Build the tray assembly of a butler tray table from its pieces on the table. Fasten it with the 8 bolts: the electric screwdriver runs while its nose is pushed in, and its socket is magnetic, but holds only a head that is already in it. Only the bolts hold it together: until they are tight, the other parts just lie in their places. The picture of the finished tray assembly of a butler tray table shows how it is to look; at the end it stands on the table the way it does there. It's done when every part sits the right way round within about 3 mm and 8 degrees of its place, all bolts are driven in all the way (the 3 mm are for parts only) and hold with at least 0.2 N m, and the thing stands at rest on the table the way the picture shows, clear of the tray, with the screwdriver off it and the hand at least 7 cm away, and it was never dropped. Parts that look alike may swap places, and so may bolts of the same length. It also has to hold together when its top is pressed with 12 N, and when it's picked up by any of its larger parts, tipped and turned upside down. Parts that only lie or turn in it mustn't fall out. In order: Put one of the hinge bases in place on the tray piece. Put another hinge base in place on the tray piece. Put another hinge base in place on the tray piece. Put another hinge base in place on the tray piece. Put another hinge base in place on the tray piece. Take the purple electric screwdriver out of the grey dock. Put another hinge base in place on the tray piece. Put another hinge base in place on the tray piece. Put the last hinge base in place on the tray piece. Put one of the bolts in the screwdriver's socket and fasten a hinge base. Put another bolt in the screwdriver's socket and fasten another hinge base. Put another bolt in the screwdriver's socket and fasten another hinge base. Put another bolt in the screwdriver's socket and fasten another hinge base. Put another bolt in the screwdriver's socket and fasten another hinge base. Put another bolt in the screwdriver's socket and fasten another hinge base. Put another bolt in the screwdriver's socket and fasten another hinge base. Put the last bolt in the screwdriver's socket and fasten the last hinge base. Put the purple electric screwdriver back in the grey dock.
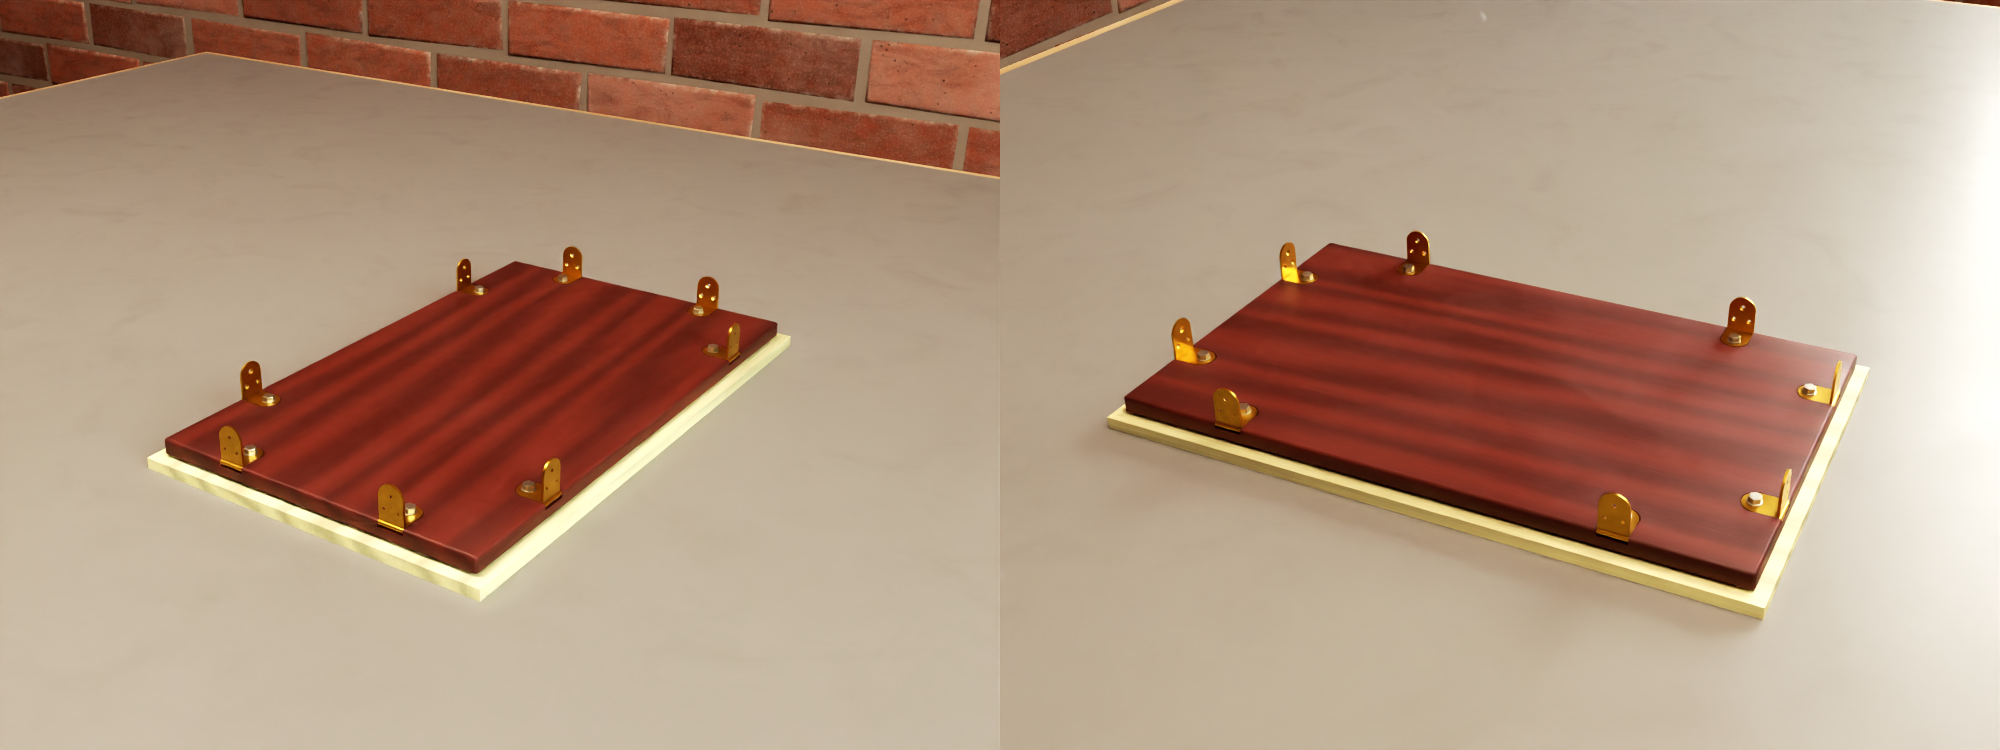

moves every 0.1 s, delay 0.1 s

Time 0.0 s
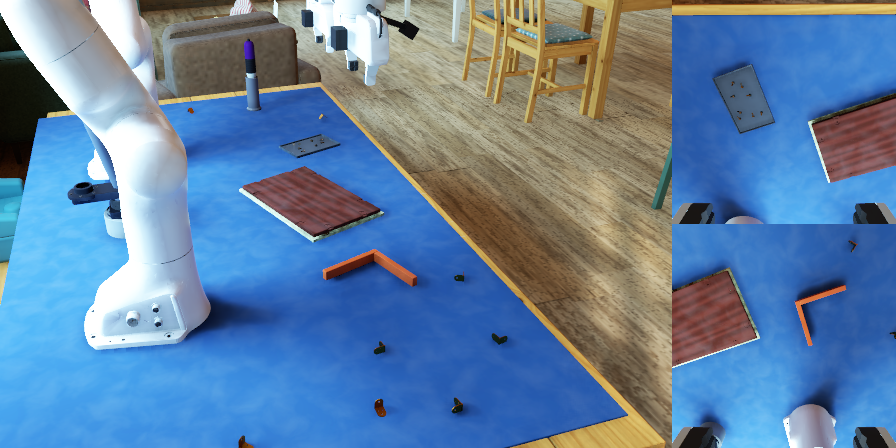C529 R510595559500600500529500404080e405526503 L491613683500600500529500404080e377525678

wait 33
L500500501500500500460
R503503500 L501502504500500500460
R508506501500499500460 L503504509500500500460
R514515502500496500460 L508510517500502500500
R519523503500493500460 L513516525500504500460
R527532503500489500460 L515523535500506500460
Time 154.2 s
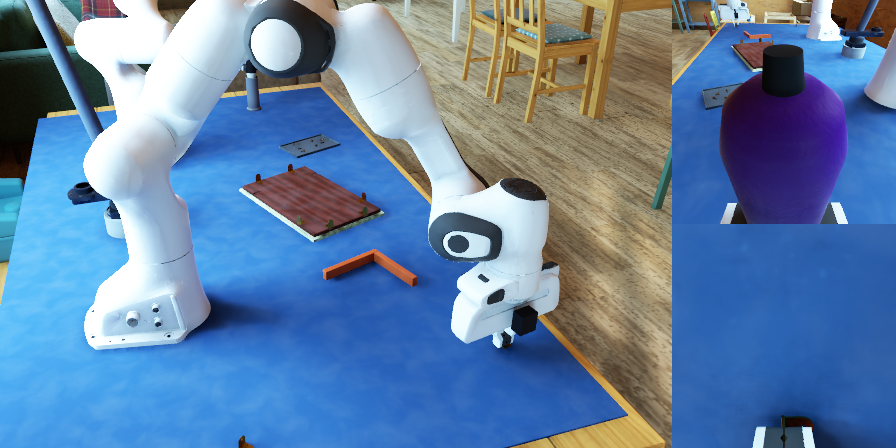C529 R567687479500600500588500547001e484557495 L431655783514528405401496484032e380570751

hold
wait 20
R500499500
R500494500
R499487502
R496479507
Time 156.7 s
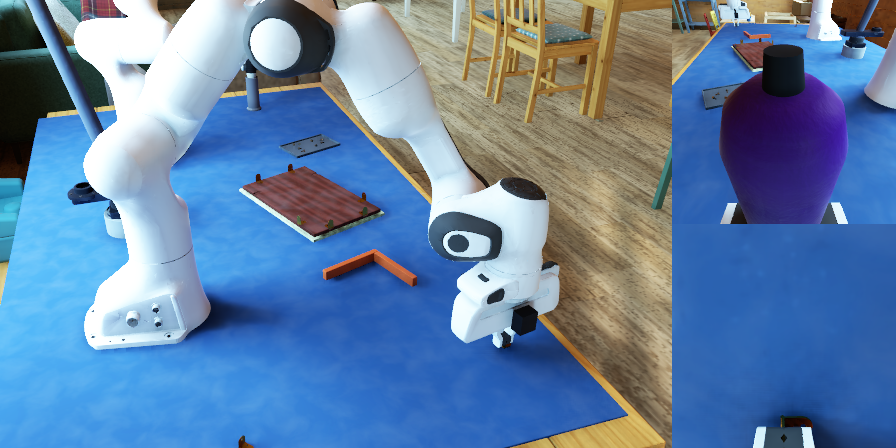C529 R567687478499600500588500547000e484556495 L431655783514528405401496484032e380570751

R492475516
R486475527499499499500
R480480536
R475486541499499500500
R473492544e482483520
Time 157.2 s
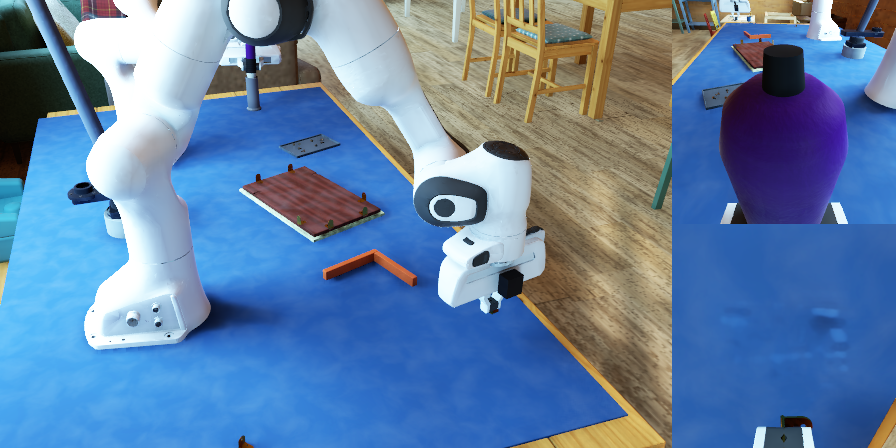C529 R561675489501600499588499548000e475546500 L431655783514528405401496484032e380570751

R474496546500498500500
R474498546499498500500
R475500546
R475501547500499500500
R474501545500498500500
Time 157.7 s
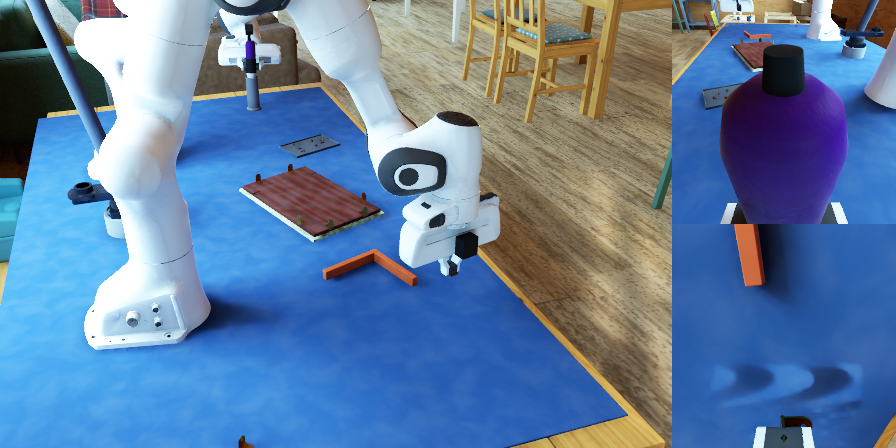C529 R548672514502600498587499550000e466539510 L431655783514528405401496484032e380570751

R473499545
R470499544499498500500
R468498542
R467497541499499500500
R468497541500499500500
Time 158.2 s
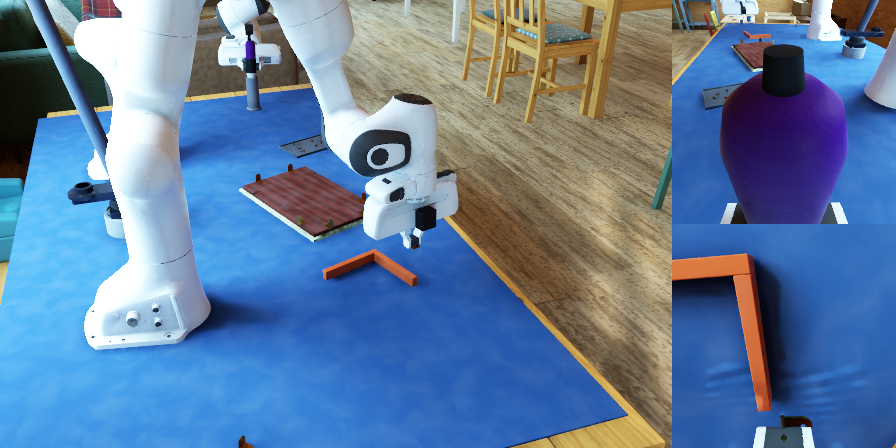C529 R532672538503600497585499552000e459535517 L431655783514528405401496484032e380570751

R468497542500498500500
R467498542499498500500
R467499542
R467501540500499500500
R464501538500498499500
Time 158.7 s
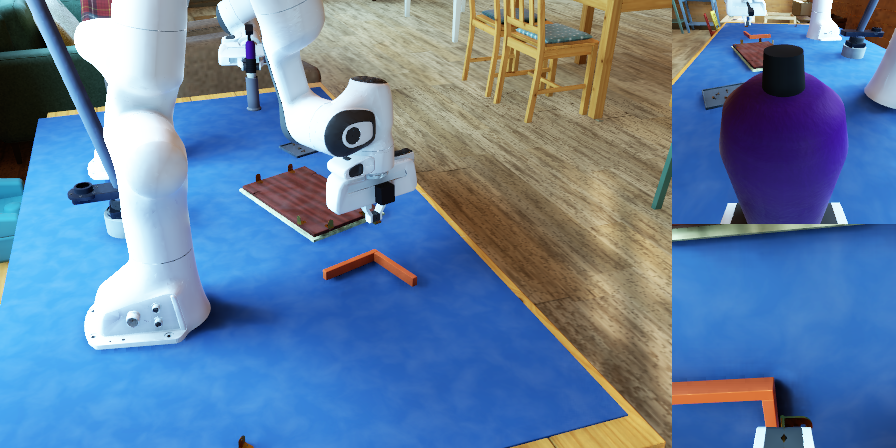C529 R515671561504600495585499553000e451532523 L431655783514528405401496484032e380570751

R462500538
R463500539500498500500
R463501538
R461500537499499500500
R458499536499499500500
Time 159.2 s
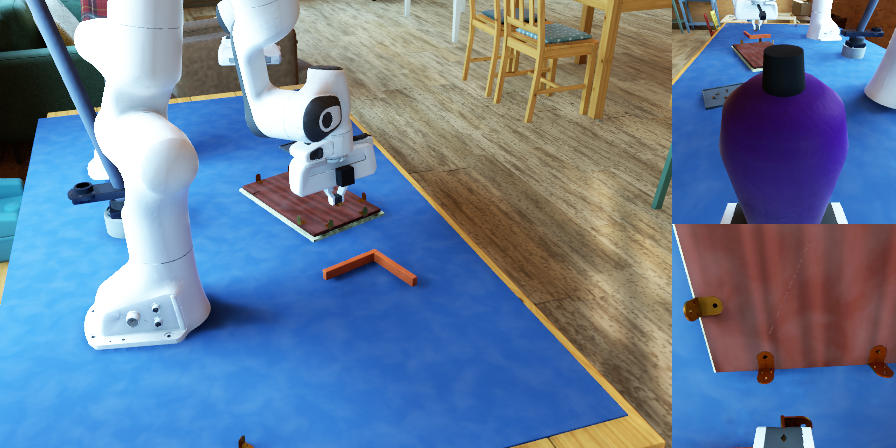C529 R495671581505600495583499555000e446532529 L431655783514528405401496484032e380570751

R458499535499498500500
R460498534500498500500
R459497533500498500500
R458498533
R459501532499498499500
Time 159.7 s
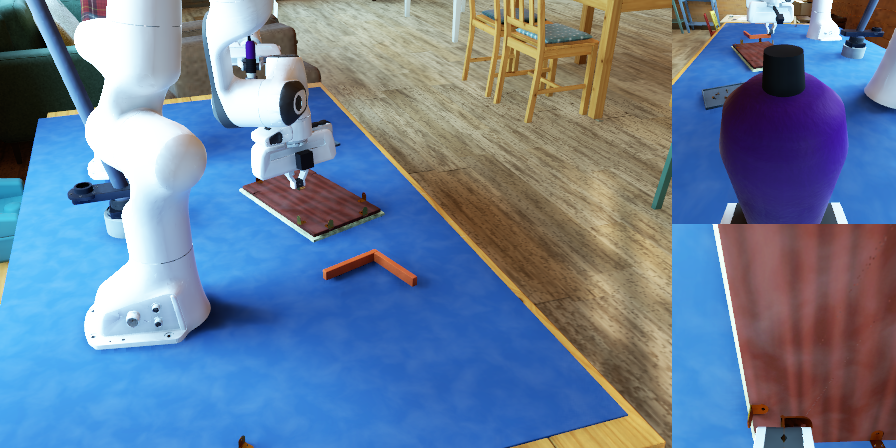C529 R473670600506600493582499557000e440532535 L431655783514528405401496484032e380570751

R461503532
R462506531e494508520
R467510528500499500500
R475518521
R483522514500499500500
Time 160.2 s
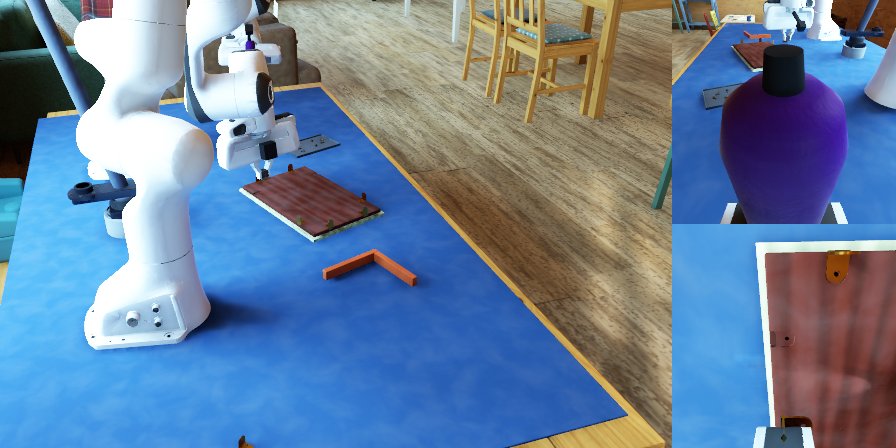C529 R453673617507599492581499559000e438536545 L431655783514528405401496484032e380570751

R491521506
R497516501
R500510499
R500504499
hold
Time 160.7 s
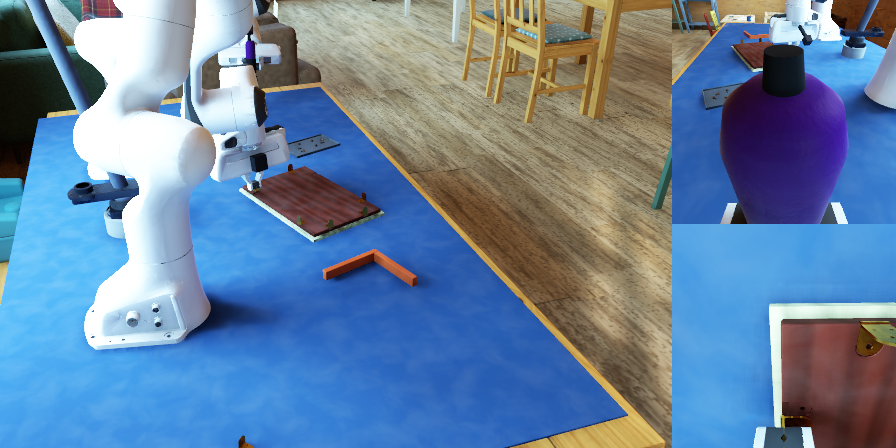C529 R448682621507599492580499559000e439541553 L431655783514528405401496484032e380570751

R500500500
hold
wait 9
R501502500501500500500
R501504500
R500504499
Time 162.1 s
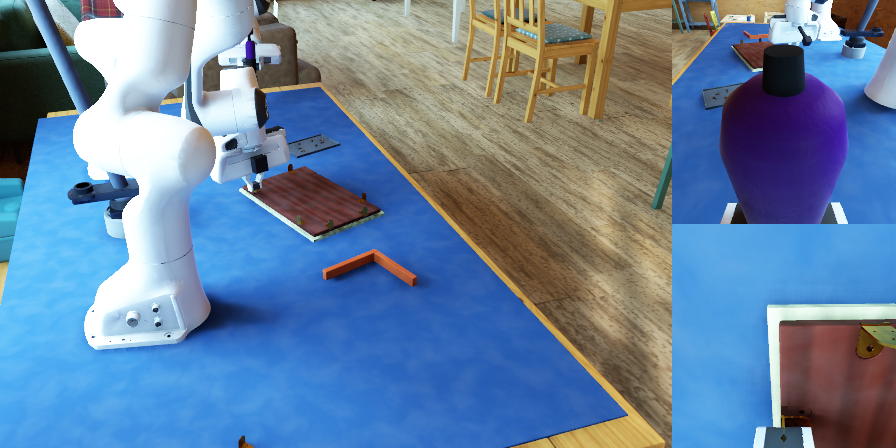C529 R448682621507599493580498559000e440542554 L431655783514528405401496484032e380570751

R500503500500500501500
R500502501501500501500
R499501502
R499500501502500501500
R499501500503500502500
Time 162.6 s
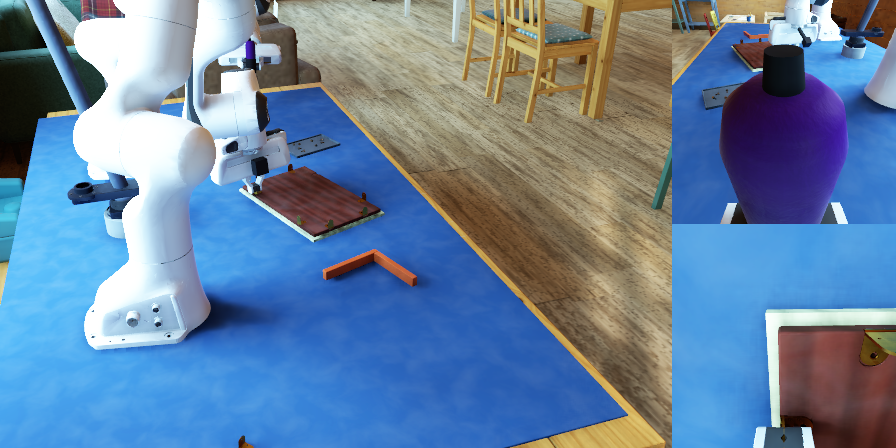C529 R448684621506600494580499559000e440543555 L431655783514528405401496484032e380570751

R500501500504500504500
R500501500505500504500
R501501500504500503500
R500501499502500502500
hold
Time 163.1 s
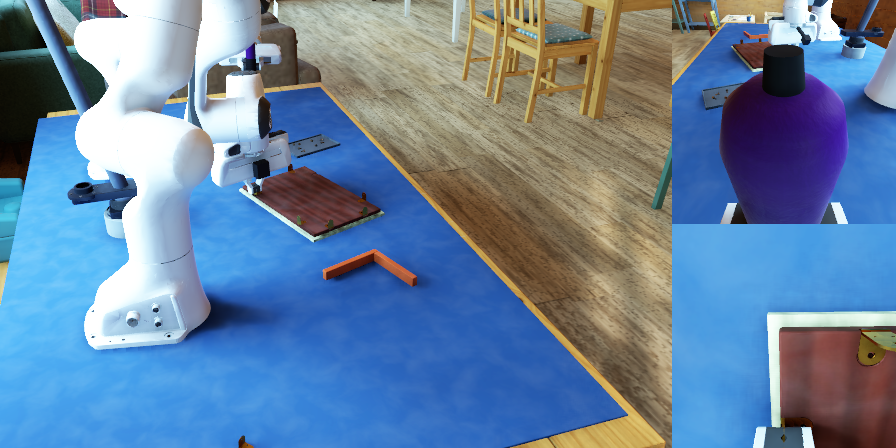C529 R448684621501600501580499559000e443543554 L431655783514528405401496484032e380570752

hold
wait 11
R501500499501500500500
R501500499501500501500
hold
R501500500
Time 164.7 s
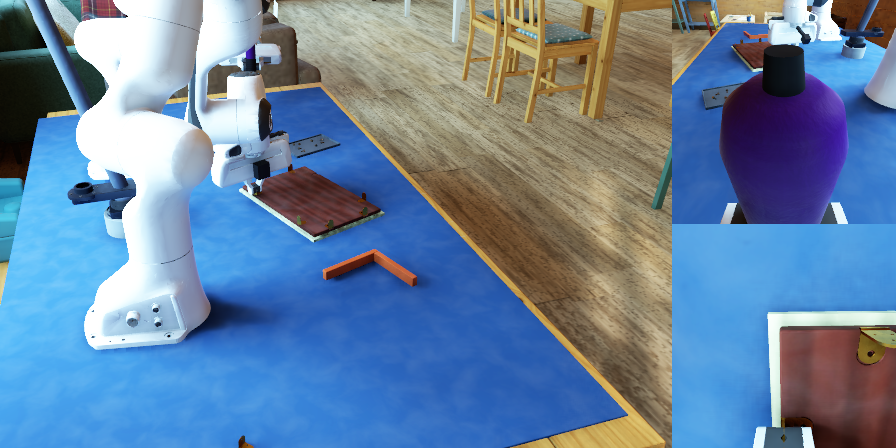C529 R448684621500600503580499559000e444543553 L431655783514528405401496484032e380570751

hold
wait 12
R500499500
R500498500
R501496499
hold
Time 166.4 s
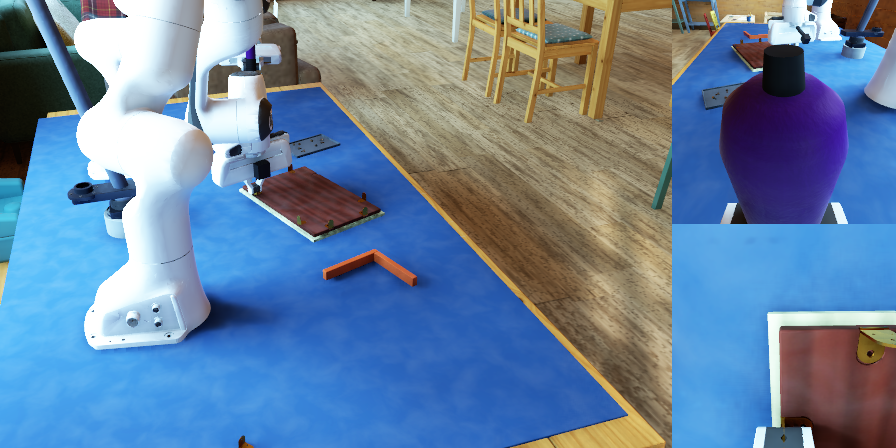C529 R448684621499600502581499559000e444543553 L431655783514528405401496484032e380570751

R500498500
hold
R500499500
hold
hold
hold
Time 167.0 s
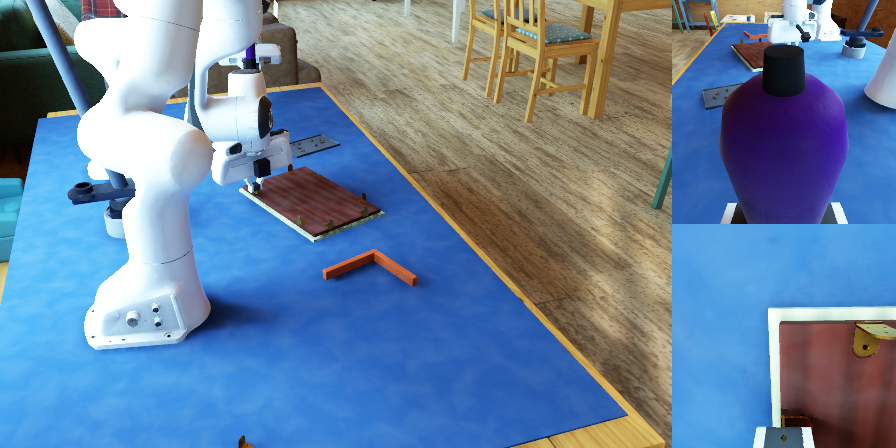C529 R448683621499600502581499559000e444542552 L431655783514528405401496484032e380570751

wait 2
R500500500500500499500
R500500500497500497500
R499501500494501495500
R499502500495501496500
R499503500498500498500
hold
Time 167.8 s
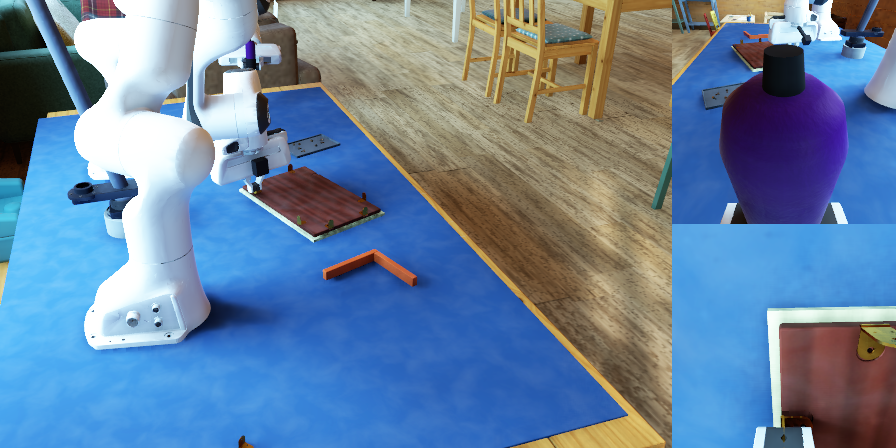C529 R448683621504600497581498559000e441542554 L431655783514528405401496484032e380570751

R498501501501500500500
R499500501502500501500
R499500501503500502500
R500500501504500503500
R500500501505500504500
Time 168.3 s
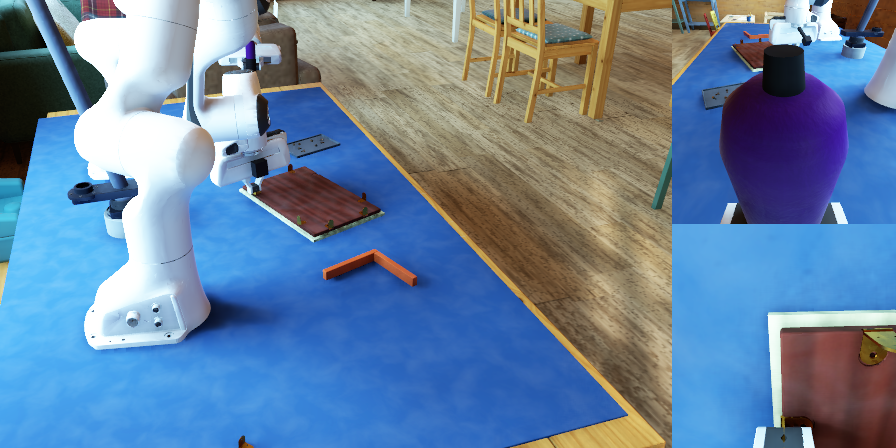C529 R448684621504600499581498559000e441542554 L431655783514528405401496484032e380570751

R501500501504500503500
R501500501503500502500
hold
hold
hold
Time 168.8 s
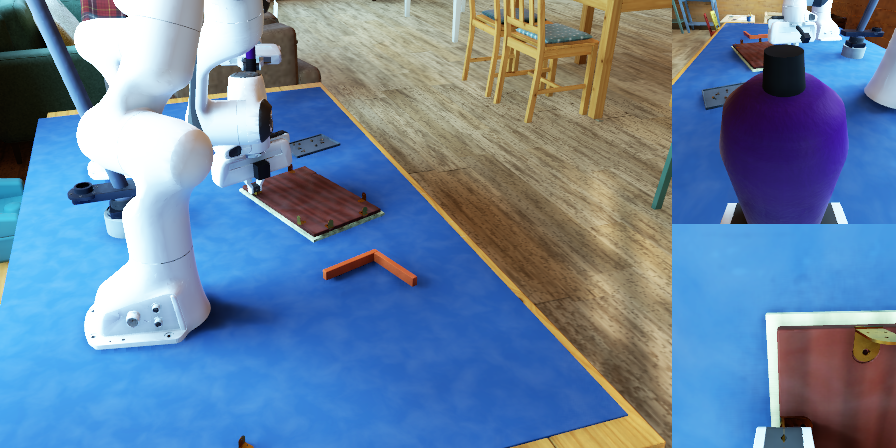C529 R448684621499600505581498558000e444543553 L431655783514528405401496484032e380570752

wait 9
R500500500499500500500
R500498500498500499500
R500497500496500497500
R500498499495500496500
R500499499495500496500
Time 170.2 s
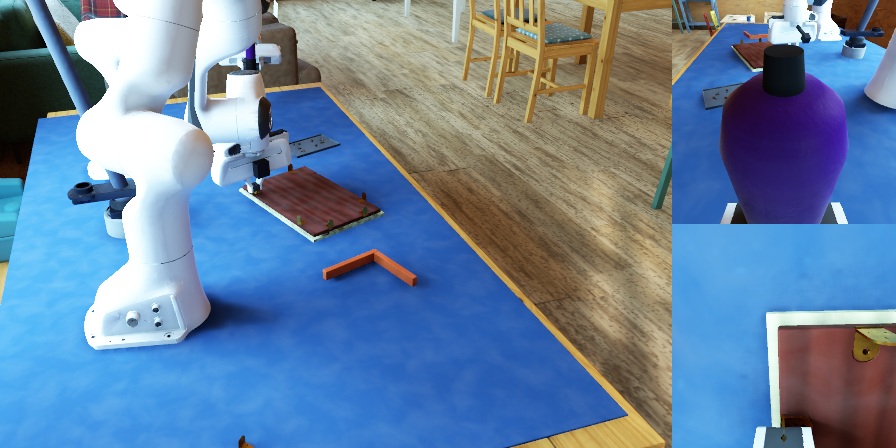C529 R448683621501600502581498559000e443542553 L431655783514528405401496484032e380570752

R500500499496500497500
R500500500498500498500
R501502500499500499500
R500502500
R499502501
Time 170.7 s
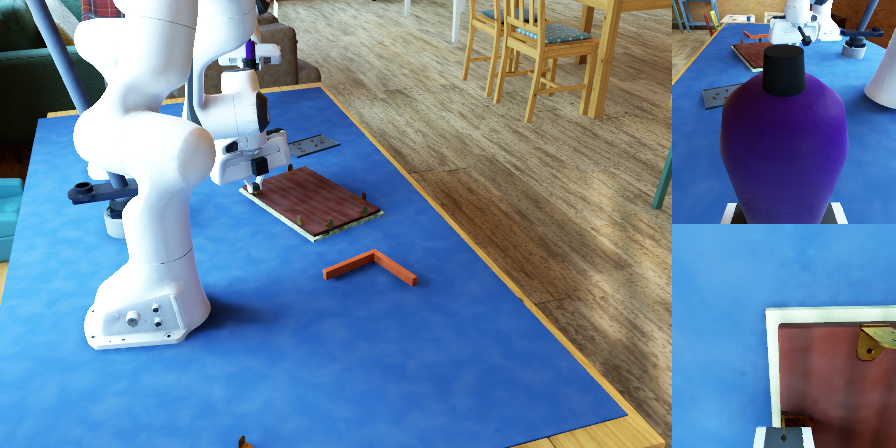C529 R448683621506600496581498559000e441542554 L431655783514528405401496484032e380570751

R499501501501500501500
R500500501502500502500
R500500500504500503500
R500501500505500503500
R500501500504500503500
